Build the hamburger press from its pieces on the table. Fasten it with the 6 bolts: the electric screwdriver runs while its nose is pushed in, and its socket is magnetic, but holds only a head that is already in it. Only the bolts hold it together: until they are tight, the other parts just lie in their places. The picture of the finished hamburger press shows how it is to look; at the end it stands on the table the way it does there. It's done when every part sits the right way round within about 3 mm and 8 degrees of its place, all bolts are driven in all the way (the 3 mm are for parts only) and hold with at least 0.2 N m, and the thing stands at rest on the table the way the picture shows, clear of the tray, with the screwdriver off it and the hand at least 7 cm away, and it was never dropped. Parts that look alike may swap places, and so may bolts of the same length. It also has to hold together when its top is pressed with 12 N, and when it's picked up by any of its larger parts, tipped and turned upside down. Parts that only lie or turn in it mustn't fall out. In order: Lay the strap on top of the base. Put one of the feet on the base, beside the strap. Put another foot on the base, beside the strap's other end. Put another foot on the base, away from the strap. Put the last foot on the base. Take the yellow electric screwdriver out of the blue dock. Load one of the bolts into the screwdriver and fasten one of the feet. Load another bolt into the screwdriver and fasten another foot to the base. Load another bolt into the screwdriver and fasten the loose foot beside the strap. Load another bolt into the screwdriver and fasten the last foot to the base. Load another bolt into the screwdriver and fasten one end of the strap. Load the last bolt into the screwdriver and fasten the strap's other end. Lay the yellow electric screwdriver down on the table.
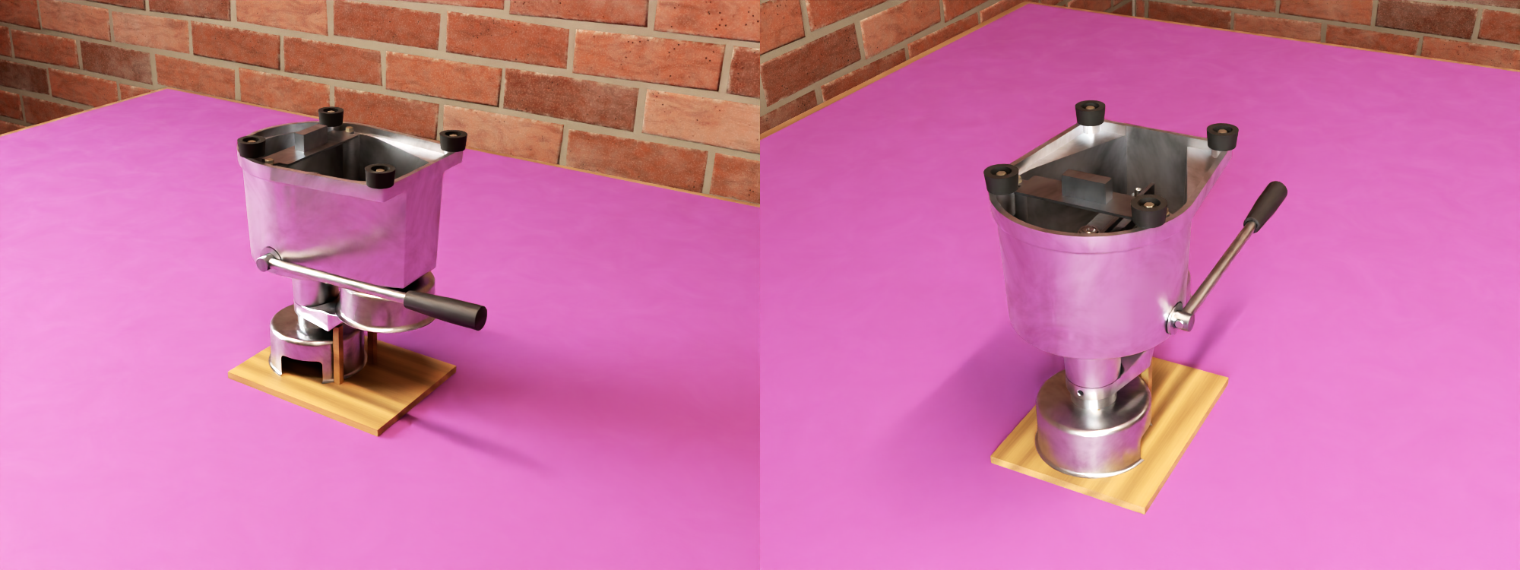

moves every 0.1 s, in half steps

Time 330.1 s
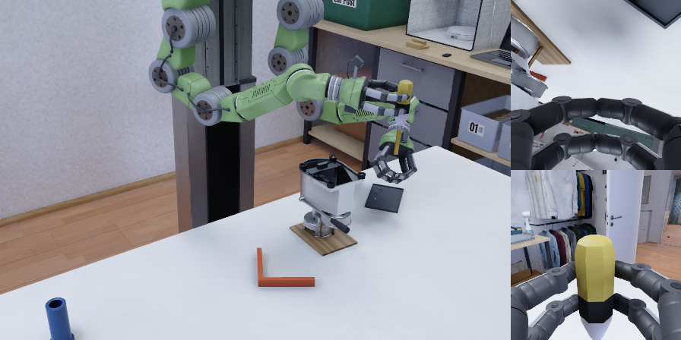C527 R588615571595507469469500405026t518479646i518521645m482521646r482479646e471642632 L593679590476557422594533496000t518506629i518495629m482493629r482507630e550660687

Ri499455472m499453469r499545473 L487462453445530490500
Ri499455472m499453469r499545473 L486462451445530490500
Ri499455472m499453469r499545473 L484462450445530490500
Ri499455472m499453469r499545473 L484462450447528489500
Ri499455472m499453469r499545473 L485464454451524490500
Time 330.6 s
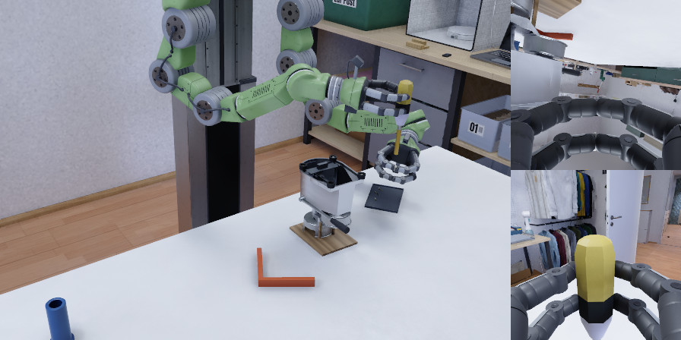C527 R588615571595507469469500405026t518479646i518521645m482521646r482479646e471642632 L590668577457519412590513459000t518506629i518495629m482493629r482507629e557661682

Ri499455472m499453469r499545473 L487470462461518492500
Ri499455472m499453469r499545473 L490478474472512493500
Ri499455472m499453469r499545473 L493486485482506495500
Ri499455472m499453469r499545473
Ri499455472m499453469r499545473 L496496502498500501500
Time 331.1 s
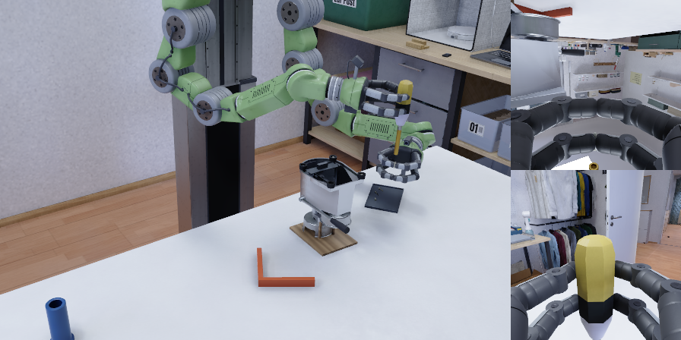C527 R588615571595507469469500405026t518479646i518521645m482521646r482479646e471642632 L588664572451505413587500451000t518506629i518495629m482493629r482507629e561660677

Ri499455472m499453469r499545473
Ri499455472m499453469r499545473
Ri499455472m499453469r499545473
Ri499455472m499453469r499545473
Ri499455472m499453469r499545473
Ri499455472m499453469r499545473
Ri499455472m499453469r499545473
Ri499455472m499453469r499545473
Ri499455472m499453469r499545473
Ri499455472m499453469r499545473
Ri499455472m499453469r499545473
Ri499455472m499453469r499545473
Ri499455472m499453469r499545473
R497498503500506500500i499455472m499453469r499545473 L496498502500494500500
R500496504500512500500i499455472m499453469r499545473 L496498502500488500500
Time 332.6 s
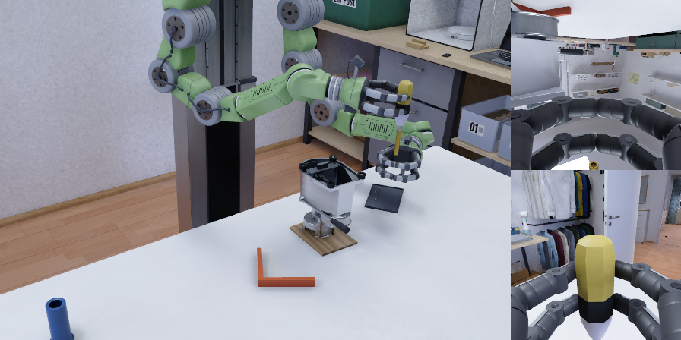C527 R588615571594508467467500406026t518479646i518521645m482521646r482479646e470642632 L588664572453506412588501453000t518506629i518495629m482493629r482507629e561660677

R501496506500518500500i499455472m499453469r499545473 L496498502500482500500
R499494507499522498500i499455472m499453469r499545473 L497498503499480498500
R499496507500518500500i499455472m499453469r499545473 L497500503499482498500
R499494507500512500500i499455472m499453469r499545473 L496498502500486500500
Ri499455472m499453469r499545473
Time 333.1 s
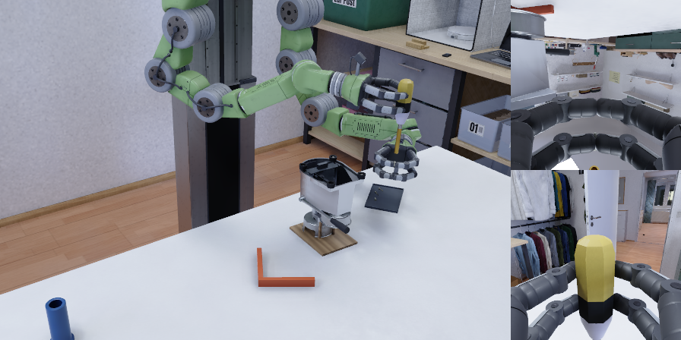C527 R588615572588507454454500411026t518479646i518521645m482521646r482479646e470641635 L588664572466506406594501466000t518506629i518495629m482493629r482507629e554663682

R498498501499504498500i499455472m499453469r499545473
Ri499455472m499453469r499545473
R496498502500500500500i499455472m499453469r499545473
Ri499455472m499453469r499545473
R496496502i499455472m499453469r499545473
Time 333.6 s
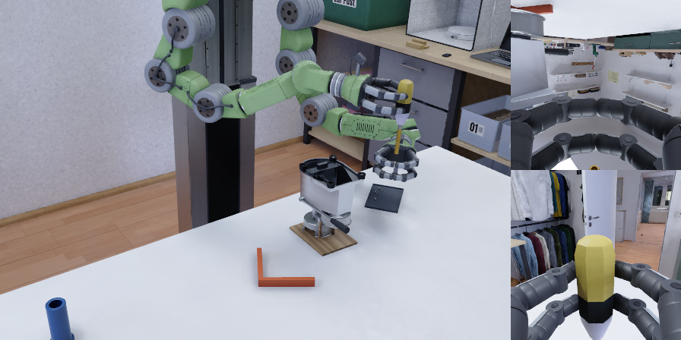C527 R588615572588507453453500412026t518479646i518521645m482521646r482479646e470641635 L588664572466506406594501466000t518506629i518495629m482493629r482507629e553663683

Ri499455472m499453469r499545473
Ri499455472m499453469r499545473
Ri499455472m499453469r499545472
Ri499455472m499453469r499545472
Ri499455472m499453469r499545473
Ri499455472m499453469r499545473
Ri499455472m499453469r499545472
Ri499455472m499453469r499545472
Ri499455472m499453469r499545472
Ri499455472m499453469r499545472
Ri499455472m499453469r499545472
Ri499455472m499453469r499545472
R498504501500498500500i499455472m499453469r499545472
R496516502500496500500i499455472m499453469r499545472
R496520502500496500500i499455472m499453469r499545472
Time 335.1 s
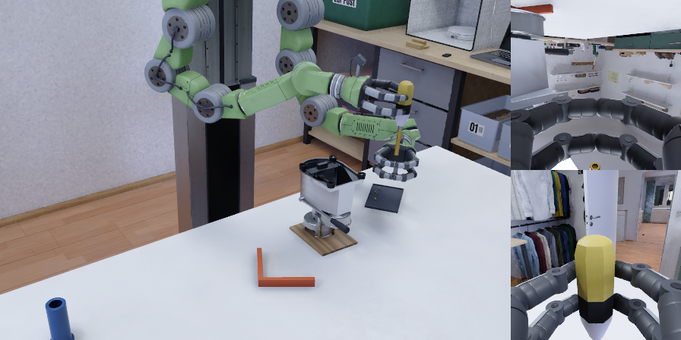C527 R588617572589507454454500411026t518479646i518521645m482521646r482479646e470641635 L588664572466506406594501466000t518506629i518495629m482493629r482507629e553663683

R496516500499496498500i499455472m499453469r499545472
R496508500499496498500i499455472m499453469r499545472
R496506502i499455472m499453469r499545472
R499502503i499455472m499453469r499545472
R499500503i499455472m499453469r499545472
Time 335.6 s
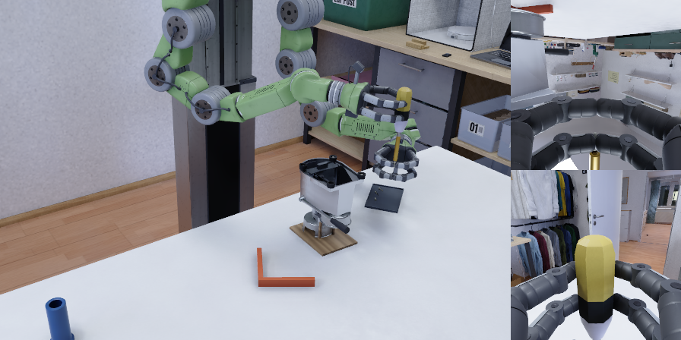C527 R588620572590507456456500410026t518479646i518521645m482521646r482479646e469643635 L588664572466506406594501466000t518506629i518495629m482493629r482507629e553663683

Ri499455472m499453469r499545472
Ri499455472m499453469r499545472
R496496502i499455472m499453469r499545472
Ri499455472m499453469r499545472
Ri499455472m499453469r499545472
Ri499455472m499453469r499545472
Ri499455472m499453469r499545472
Ri499455472m499453469r499545472
Ri499455472m499453469r499545472
R498500501i499455472m499453469r499545472
R498504501i499455472m499453469r499545472
R496506502i499455472m499453469r499545472
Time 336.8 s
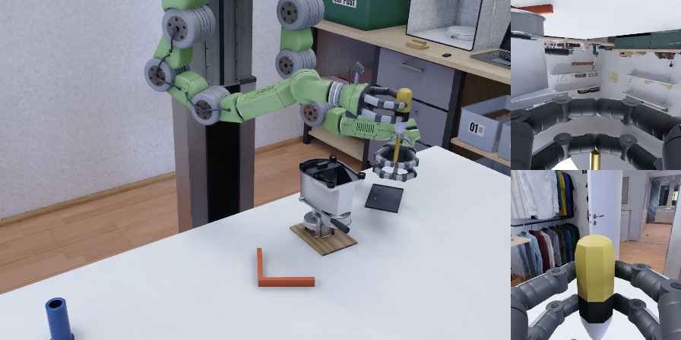C527 R588621572590507456456500410026t518479646i518521645m482521646r482479646e469643635 L588664572466506406594501466000t518506629i518495629m482493629r482507629e553663683

R496504502i499455472m499453469r499545472
R498504501i499455472m499453469r499545472
R500504500i499455472m499453469r499545472
Ri499455472m499453469r499545472
R499500503i499455472m499453469r499545472
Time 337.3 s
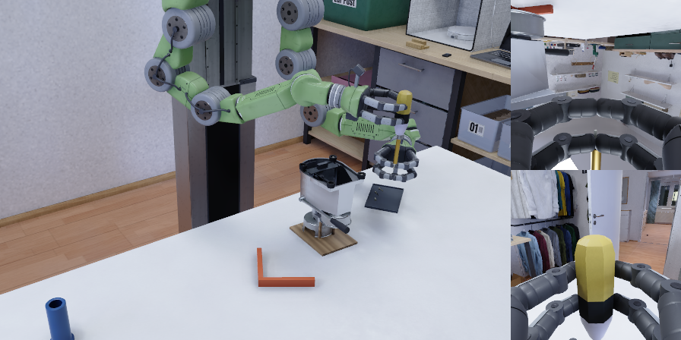C527 R588622572590507456456500410026t518479646i518521645m482521646r482479646e469643635 L588664572466506406594501466000t518506629i518495629m482493629r482507630e553663683

Ri499455472m499453469r499545472
R498498505i499455472m499453469r499545472
R496498506i499455472m499453469r499545472
R494498505i499455472m499453469r499545472
Ri499455472m499453469r499545472
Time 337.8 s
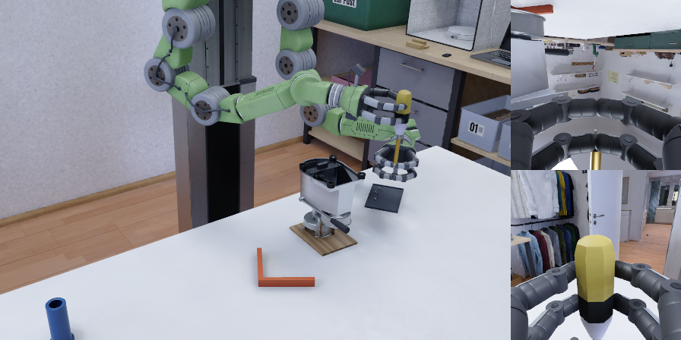C527 R588622573590507456456500410026t518479646i518521645m482521646r482479646e468643636 L588664572466506406594501466000t518506629i518495629m482493629r482507630e553663683

R494500501i499455472m499453469r499545472
R495500498i499455472m499453469r499545472
Ri499455472m499453469r499545472
R497500499i499455472m499454469r499545472
R499498498i499455472m499454469r499545472
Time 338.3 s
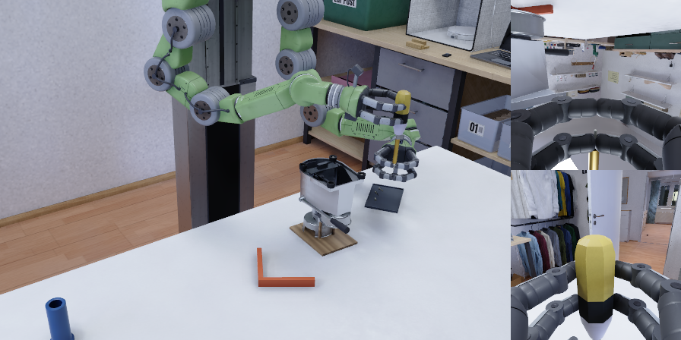C527 R588622572590507456456500410026t518479646i518521645m482521646r482479646e468643636 L588664572466506406594501466000t518506629i518495629m482493630r482507630e553663683

R501498497i499455472m499454469r499545472
R502498499i499455472m499454469r499545472
R501498502i499455472m499454470r499545472
R500498504i499455473m499454470
Ri499455473m499454470
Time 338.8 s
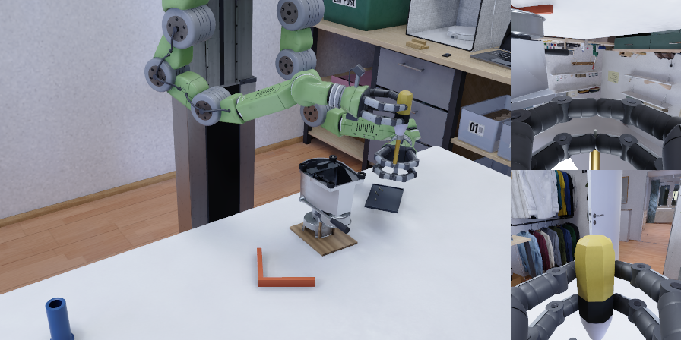C527 R588622572590507456456500410026t518479646i518521645m482521646r482479646e469643635 L588664572466506406594501466000t518506629i518495629m482493629r482507630e553663683

R495500504i499455473m499454470
R494502501500490500500i499455473m499454470
R495502498500476500500i499455473m499454470
R497500497502486499500i499455472m499454469r499545472
R498500501502512499500i499455472r499545472
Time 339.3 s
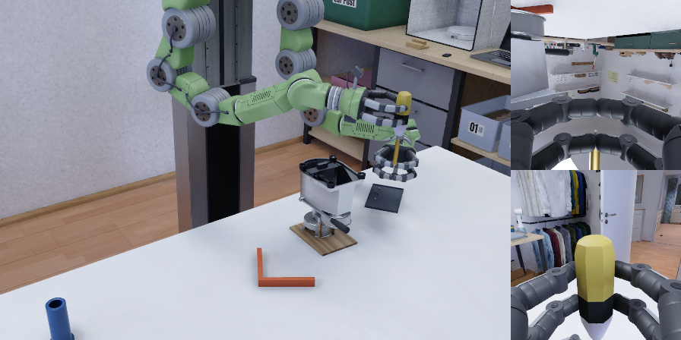C527 R588622572593507465465500406026t518479646i518521645m482521646r482479646e469644634 L588664572466506406594501466000t518506629i518495629m482493630r482507630e553663683

R500498509500532500500i499455473m499454470r499545472
R501498511500536500500i499455473m499454470r499545472e507502515
R499496507499514498500i499455473m499454470r499545472 L499496503
R496498500500486500500i499455473m499454470
R494496496500480500500i499455473m499454470r499545472
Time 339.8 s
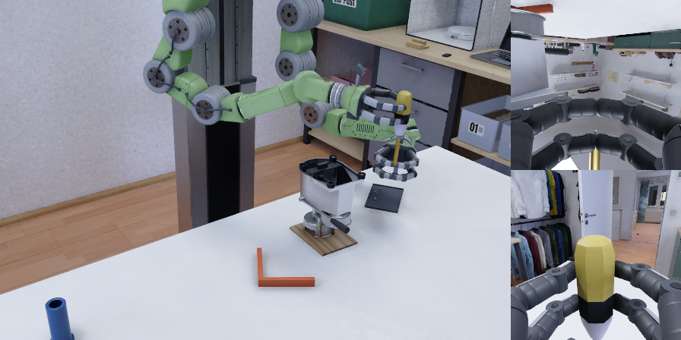C527 R588622572588507453453500412026t518479646i518521645m482521646r482479646e469643636 L588664572466505406594501466000t518506629i518495629m482493629r482507630e553664683

R495498498i499455473m499454470r499545472
Ri499455473m499454470r499545472
Ri499455473m499454470r499545472
Ri499455473m499454470r499545472
Ri499455473m499454470r499545472
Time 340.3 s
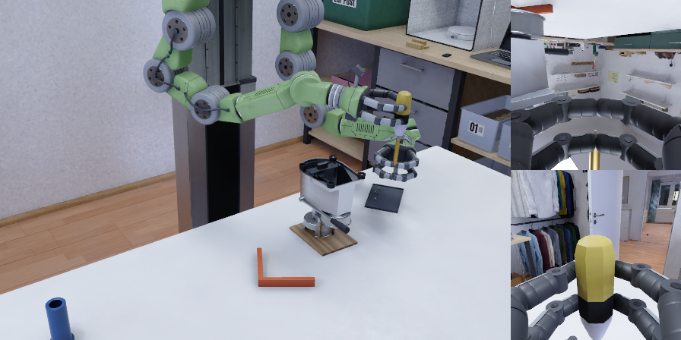C527 R588622572590507457457500410026t518479646i518521645m482521646r482479646e468643636 L588664572466506406594501466000t518506629i518495629m482493630r482507630e553664683

Ri499455473m499454470r499545472
Ri499455473m499454470r499545472
Ri499455473m499454470r499545472
Ri499455473m499454470r499545472
Ri499455473m499454470r499545472
Ri499455473m499454470r499545472
Ri499455473m499454470r499545472
Ri499455473m499454470r499545472 Lt500496498i500506497m500507496r500493496
Ri499455473m499454470r499545472 Lt500497499i500504498m500505497r500495497
Ri499455473m499454470r499545472 L498500501t500498499i500503499m500504498r500496498
Ri499455473m499454470r499545472 L498502501t500498499i500502499r500497498
Ri499455473m499454470r499545472 L498506501m500503499
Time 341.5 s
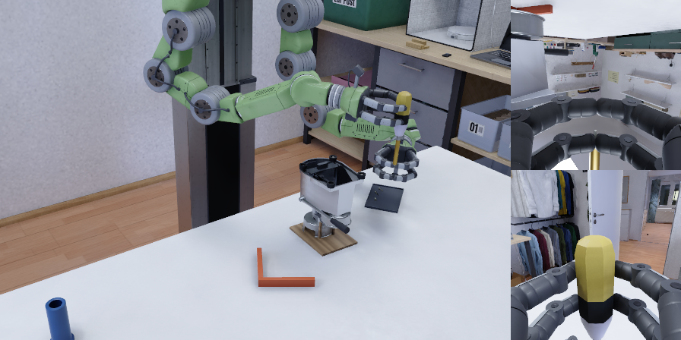C527 R588622572590507457456500410026t518479646i518521645m482521646r482479646e468643636 L588665572466506406594501466000t518506630i518494629m482493630r482507630e553664683

Ri499455473m499454470r499545472 L498514501t500499499i500502499r500498499
Ri499455473m499454470r499545472 L496522502i500502499m500502499
Ri499455473m499454470r499545472 L496524502
Ri499455473m499454470r499545472 L496522502t500498499m500502499
Ri499455473m499454470r499545472 L498514501
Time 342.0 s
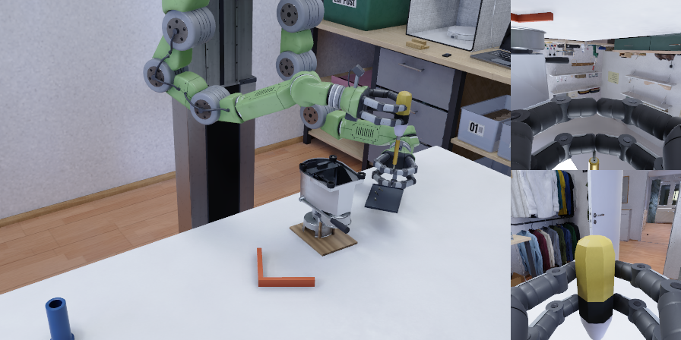C527 R588622572590507457456500410026t518479646i518521645m482521646r482479646e468643636 L588670572466506406594501466000t518507630i518494630m482494629r482506629e553665683

Ri499455473m499454470r499545472 L498504501
Ri499455473m499454470r499545472
Ri499455473m499454470r499545472
Ri499455473m499454470r499545472
Ri499455473m499454470r499545472
Ri499455473m499454470r499545472
Ri499455473m499454470r499545472
Ri499455473m499454470r499545472
Ri499455473m499454470r499545472
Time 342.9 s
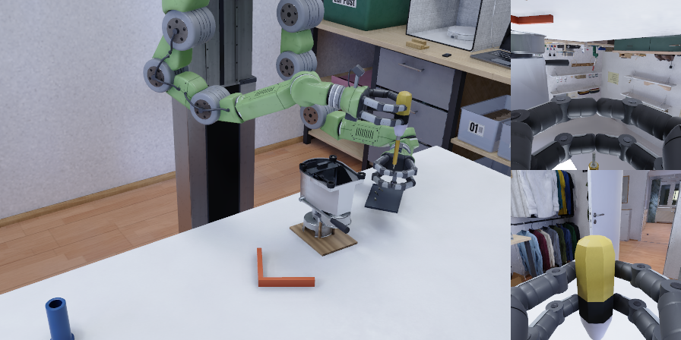C527 R588622572590507457456500410026t518479646i518521645m482521646r482479646e468642636 L588671572466506406594501466000t518506630i518494630m482494629r482506629e553665683

Ri499455473m499454470r499545472
Ri499455473m499454470r499545472
Ri499455473r499545472
Ri499455473r499545472
Ri499455473r499545472
Ri499455473r499545472
Ri499455473r499545472
Ri499455473r499545472
Ri499455473r499545472
Ri499455473r499545472
Ri499455473r499545472
Ri499455473r499545472
Ri499455473m499454471r499545472
Ri499455473m499454471r499545472
Ri499455473m499454471r499545472
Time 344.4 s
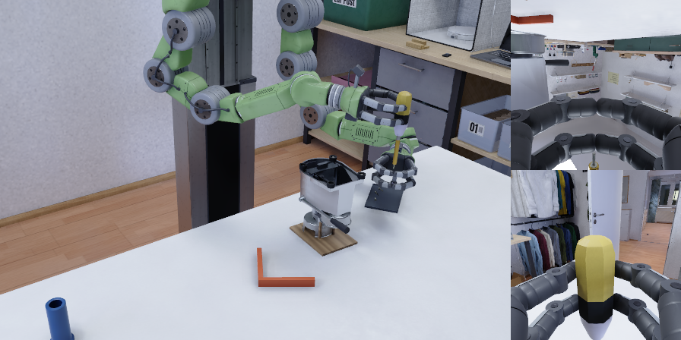C527 R588622572590507457456500410026t518479646i518521645m482521646r482479646e468642636 L588671572466506406594501466000t518506630i518494630m482494629r482506629e553665683

Ri499455472m499454470r499545471
Ri499455472m499454470r499545471
Ri499455473m499454471r499545472
Ri499455473m499454471r499545472
R496494502i499455473m499454471r499545472 L499498503501498502500t500499500i500501500m500500499r500500499
R493488499502498499500i499455472m499454470r499545471 L501500502505496506500t500505501i500495501m500495501r500505501
R482482495503492503500i499455472m499454470r499545471e502504490 L505504502511492515500t500511501i500489501m500489501r500511501
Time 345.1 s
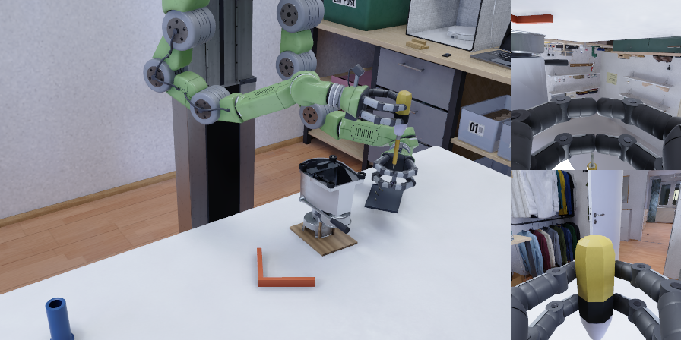C527 R588621572590508457457500410026t518479646i518521645m482521646r482479646e468642635 L589671572468507406595503468000t518507630i518493630m482493629r482507629e553665683

R468474488504482505500i499455473m499454471r499545472 L511506504517486523500t500513502i500487501m500487502r500513502
R450470483505470506500i499455473m499454471r499545472 L516508506523480531500t500509500m500490501
R430466482506460508500i499455473m499454471r499545472 L519508507527474538500
R416468481505452506500i499455472m499454470r499545471e497494455 L521510508528470542500
R407470479503450503500i499455472m499454470r499545471 L522510510529468544500
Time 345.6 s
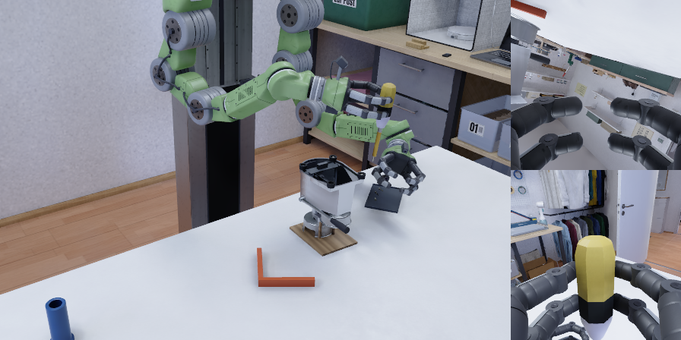C527 R574615568598515484483503401026t518479646i518521645m482521646r482479646e467642629 L594674573482519403593536490024t518520631i518480631m482481631r482519631e549665686

R402476479503454501500i499455473m499454471r499545472e495492443 L522508510527468545500
R400484484501460497500i499455473m499454471r499545472 L520510510525466546500
R400490493500466496500i499455473m499454471r499545472 L518510509525466544500
R400496502501474493500i499455473m499454471r499545472 L516512510525464544500
R403500510498480492500i499455473m499454471r499545472 L514512511524462542500
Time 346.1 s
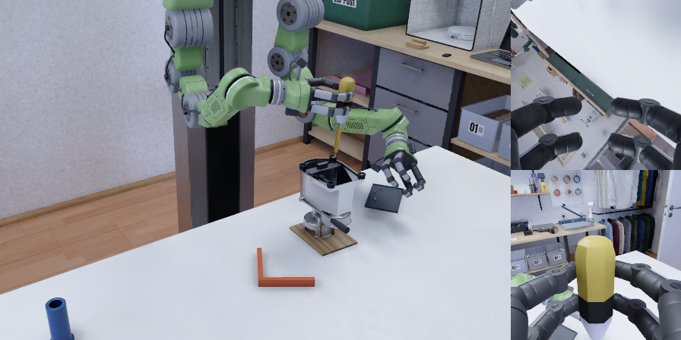C527 R549612566598512517516504401026t518479646i518521645m482521646r482479646e463640620 L600677575500538408568568528024t518520631i518480631m482480631r482519631e546662688

R407508514498486492500i499455473m499454471r499545472 L512514512524460542500
R420514517499490494500i499455473m499454471r499545472 L509514514523460540500
R439518515499494494500i499455473m499454471r499545472 L508512516523458540500
R459518512498496496500i499455473m499454471r499545472 L507514519522456538500
R479516507i499455473m499454471r499545472 L505514520521454536500
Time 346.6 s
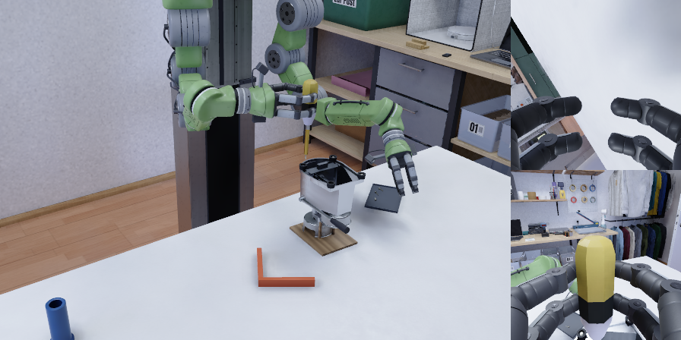C527 R530615569597506523523501403026t518479646i518521645m482521646r482479646e457643624 L603681579515559420524576561024t518520631i518480631m482480631r482519631e545658687

R493510503i499455473m499454471r499545472 L504512522520454535500
Ri499455473m499454471r499545472 L501510526518452534500
R499498503i499455473m499454471r499545472 L498512529517450532500
Ri499455473m499454471r499545472 L495510533516448530500
Ri499455473m499454471r499545472 L493510538516446530500
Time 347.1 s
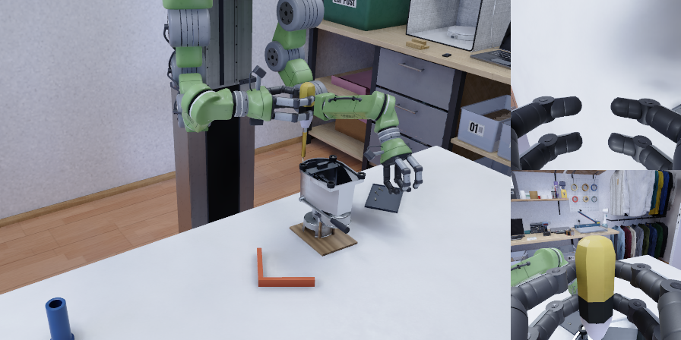C527 R529616569597507524524501403026t518479646i518521645m482521646r482479646e457643625 L603685586525576440473565571024t518520631i518480631m482480631r482519631e545653686

Ri499455473m499454471r499545472 L492510539513446529500
Rt500532483i499455473m499454471r499545471 L490514540513446529500
Ri499455473m499454471r499545471 L486514542511446528500
Ri499455473m499454471r499545472 L487514543511446528500
Ri499455473m499454471r499545472 L487516543511446528500
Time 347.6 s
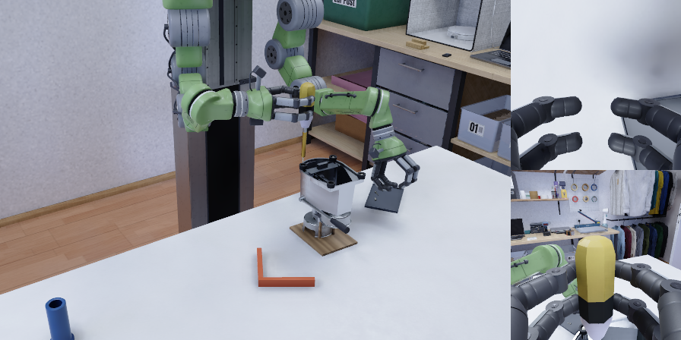C527 R529617569597507524524501403026t518479646i518521645m482521646r482479646e457643625 L601689597528589463427545552024t518520631i518480631m482480631r482519631e544649685

Ri499455473m499454471r499545472 L484516542511446528500
R499498503i499455473m499454471r499545471 L484518542511446528500
Ri499455473m499454471r499545471 L486518542511446528500
Ri499455473m499454471r499545471 L490518540513446527500
Ri499455473m499454471r499545471 L492518541512444525500
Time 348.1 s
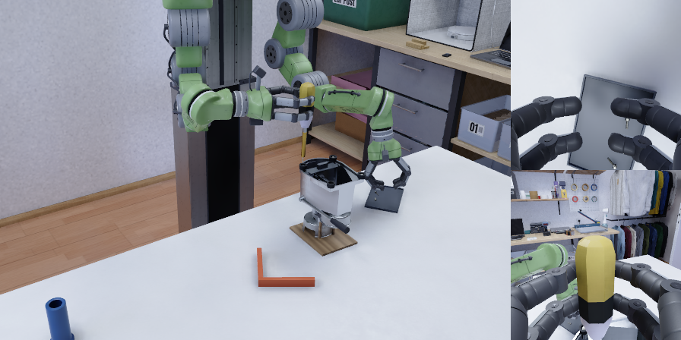C527 R529617569597507524524501403026t518479646i518521645m482521646r482479646e457643625 L598695608518597484403520512024t518520631i518480631m482480631r482519631e545644683

Ri499455473m499454471r499545471 L492518541512444525500
Ri499455473m499454471r499545471 L492518539511448524500
Ri499455473m499454471r499545471 L495514533511454519500
Ri499455473m499454471r499545471 L497510526509462515500
Ri499455473m499454471r499545471 L498504519508474512500
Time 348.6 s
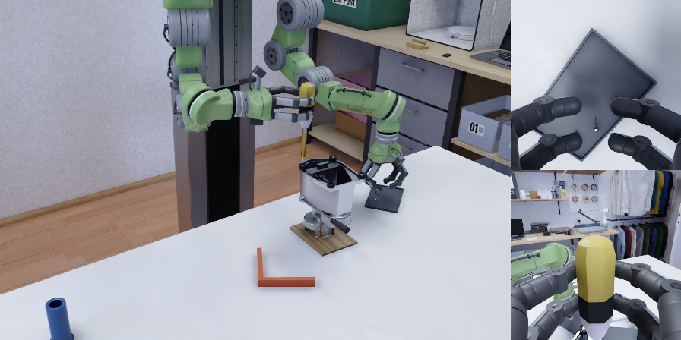C527 R529617569597507524524501403026t518479646i518521645m482521646r482479646e457643625 L596699617503600498405502469024t518520631i518480631m482480631r482519631e548640681

Ri499455473m499454471r499545471 L499502512505484506500
Ri499455473m499454471r499545471
Ri499455473m499454471r499545471 L499500503
Ri499455473m499454471r499545471
Ri499455473m499454471r499545471
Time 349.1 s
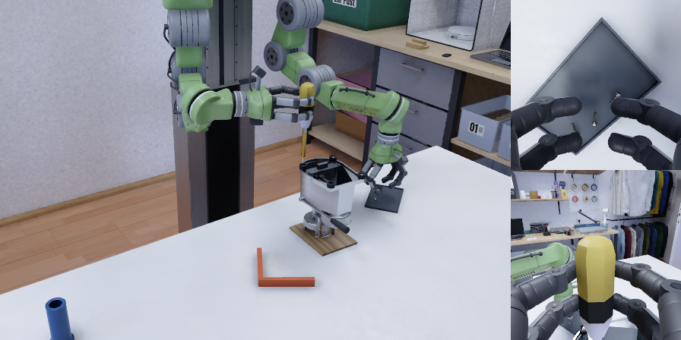C527 R529617569597507524524501403026t518479646i518521645m482521646r482479646e457643625 L596700619500600500407500463024t518520631i518480631m482480631r482519631e549639681

Ri499455473m499454471r499545471
Ri499455473m499454471r499545471
Ri499455473m499454471r499545471
Ri499455473m499454471r499545471
R499500503i499455473m499454471r499545471
R502506504i499455473m499454471r499545471
R502510504i499455473m499454471r499545471
R502510504i499455473m499454471r499545471
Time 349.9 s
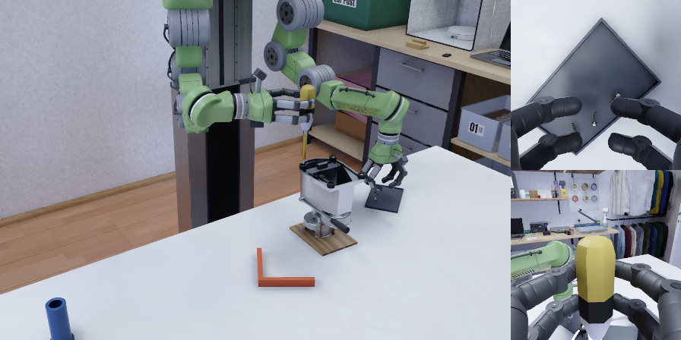C527 R530618569597507524524501403026t518479646i518521645m482521646r482479646e457643625 L596700619500600500407500463024t518520631i518480631m482480631r482519631e549639681

R501508502i499455473m499454471r499545471
R499508503i499455473m499454471r499545471
R499506503i499455473m499454471r499545471
R499506503i499455473m499454471r499545471
R501508502i499455473m499454471r499545471
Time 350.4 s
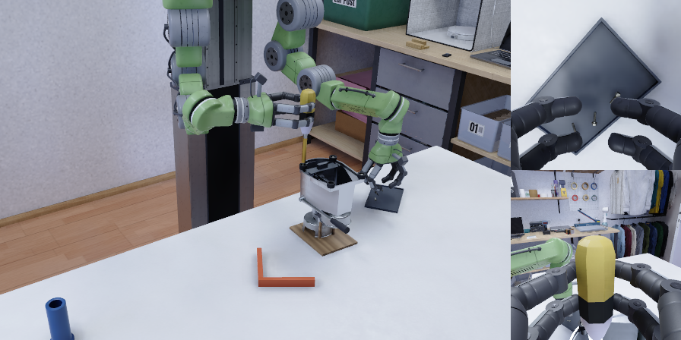C527 R530621569597507524524501403026t518479646i518521645m482521646r482479646e457644626 L596700619500600500407500463024t518520631i518480631m482480631r482519631e549639681

Ri499455473m499454471r499545471
Ri499455473m499454471r499545471
R498498505i499455473m499454471r499545471
Ri499455473m499454471r499545471
R497498503i499455473m499454471r499545471
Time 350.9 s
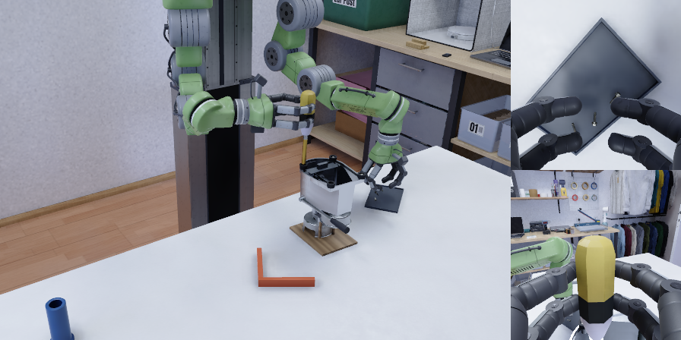C527 R530622570597507524524501403026t518479646i518521645m482521646r482479646e456644626 L596700619500600500407500463024t518520631i518480631m482480631r482519631e549639681

R496498502i499455473m499454471r499545471
Ri499455473m499454471r499545471
R498500501i499455473m499454471r499545471
Ri499455473m499454471r499545471
Ri499455473m499454471r499545471
R500500500i499455473m499454471r499545471
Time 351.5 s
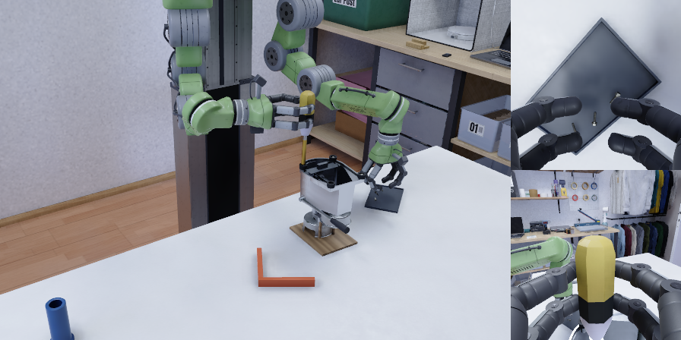C527 R530622569597507524524501403026t518479646i518521645m482521646r482479646e456645626 L596700619500600500407500463024t518520631i518480631m482480631r482519631e549639681

Ri499455473m499454471r499545471
R501500502i499455473m499454471r499545471
R502500504i499455473m499454471r499545471
R500500504i499455473m499454471r499545471
R497502503i499455473m499454471r499545471
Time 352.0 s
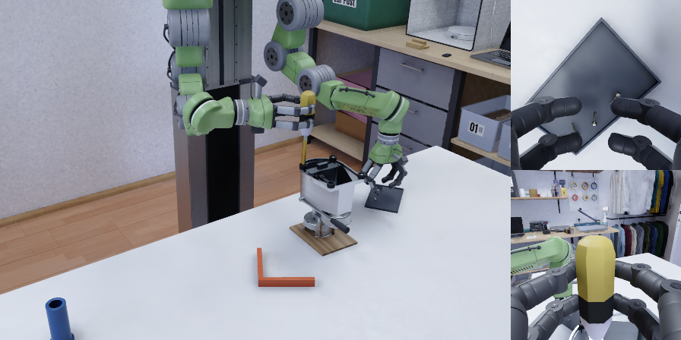C527 R530622570597507524524501403026t518479646i518521645m482521646r482479646e457645626 L596700619500600500407500463024t518520631i518480631m482480631r482519631e549639681

Ri499455473m499454471r499545471
Ri499455473m499454471r499545471
Ri499455473m499454471r499545471
Ri499455473m499454471r499545471
Ri499455473m499454471r499545471
Ri499455473m499454471r499545471
Ri499455473m499454471r499545471
Ri499455473m499454471r499545471
Ri499455473m499454471r499545471
R499500503i499455473m499454471r499545471
R499498503i499455473m499454471r499545471
Ri499455473m499454471r499545471
R499502503i499455473m499454471r499545471
R499506503i499455473m499454471r499545471
R499510503i499455473m499454471r499545471
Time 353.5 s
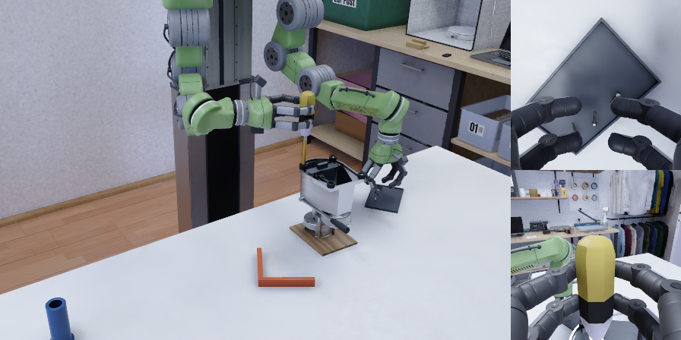C527 R530622570597506524524501403026t518479646i518521645m482521646r482479646e456645627 L596700619500600500407500463024t518520631i518480631m482480631r482519631e549639681

R498510501i499455473m499454471r499545471
R496508502i499455473m499454471r499545471
Ri499455473m499454471r499545471
Ri499456473m499454471r499545471
R497506499i499456473m499454471r499545471
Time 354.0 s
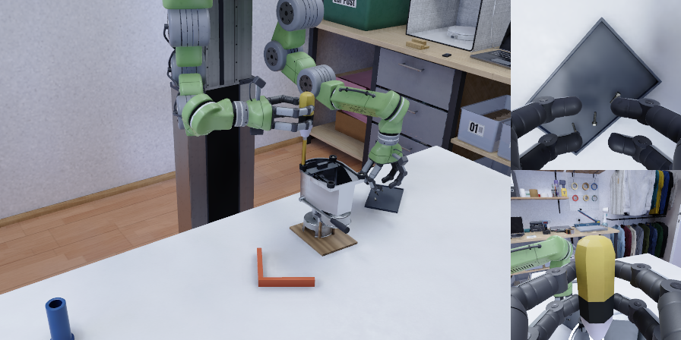C527 R530623570597506524524500403026t518479646i518521645m482521646r482479645e456645627 L596700619500600500407500463024t518520631i518480631m482480631r482519631e549639681

Ri499456473m499454471r499545471
R499506498i499455473m499454471r499545471
R502506499i499455473m499454471r499545471
R503506501i499455473m499454471r499545471
Ri499455473m499454471r499545471
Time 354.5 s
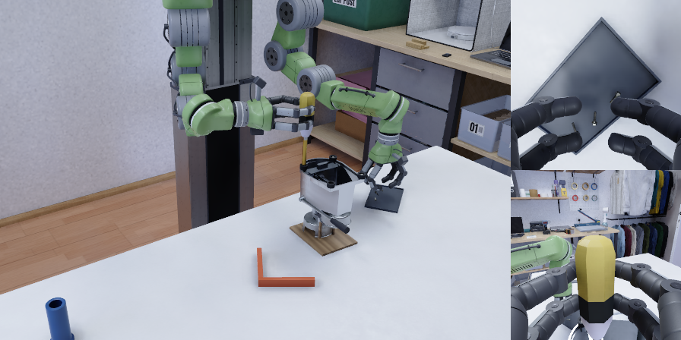C527 R530623569597506524524500403026t518479646i518521645m482521646r482479645e456645626 L596700619500600500407500463024t518520631i518480631m482480631r482519631e549639681

R502506504i499455473m499454471r499545471
Ri499455473m499454471r499545471
Ri499455473m499454471r499545471
R499506503i499455473m499454471r499545471
R498506505i499455473m499454471r499545471
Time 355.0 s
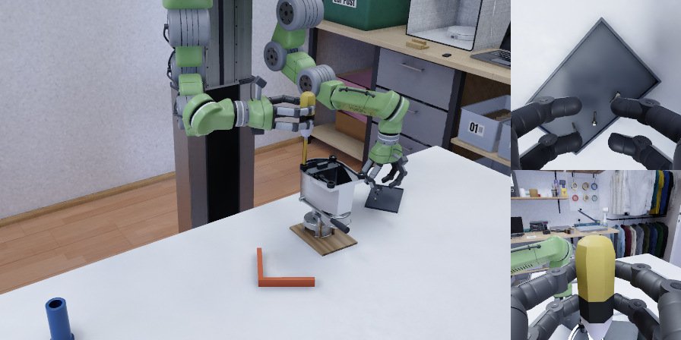C527 R530623570597506524524500403026t518479646i518521645m482521646r482479645e456645627 L596700619500600500407500463024t518520631i518480631m482480631r482519631e549639681

Ri499455473m499454471r499545471
R496506502i499455473m499454471r499545471
Ri499455473m499454471r499545471
R497506499i499455473m499454471r499545471
Ri499455473m499454471r499545471
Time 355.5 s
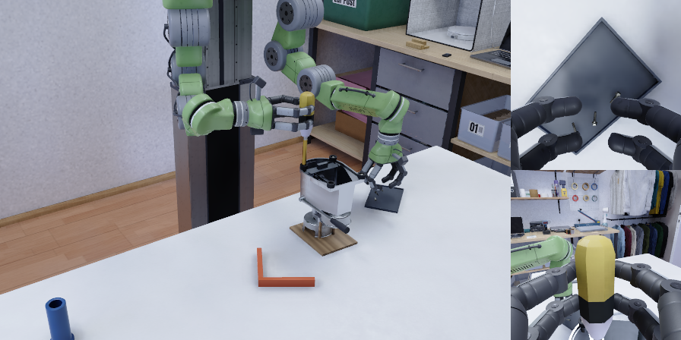C527 R530623570597506524524500403026t518479646i518521645m482521646r482479645e456645627 L596700619500600500407500463024t518520631i518480631m482480631r482519631e549639681

Ri499455473m499454471r499545471
Ri499455473m499454471r499545471
Ri499455473m499454471r499545471
Ri499455473m499454471r499545471
R500506500i499455473m499454471r499545471
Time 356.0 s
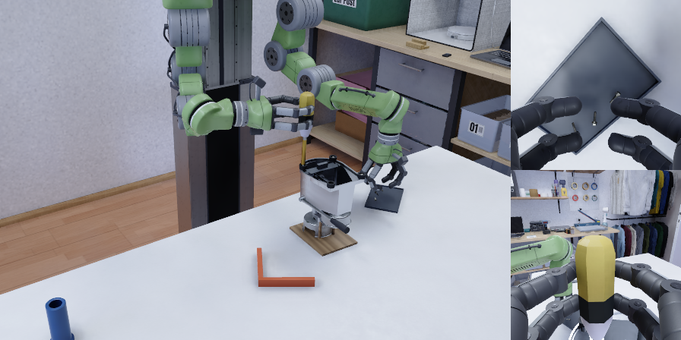C527 R530623570597506524524500403026t518479646i518521645m482521646r482479645e456645627 L596700619500600500407500463024t518520631i518480631m482480631r482519631e549639681

Ri499455473m499454471r499545471
Ri499455473m499454471r499545471
Ri499455473m499454471r499545471
Ri499455473m499454471r499545471
Ri499455473m499454471r499545471
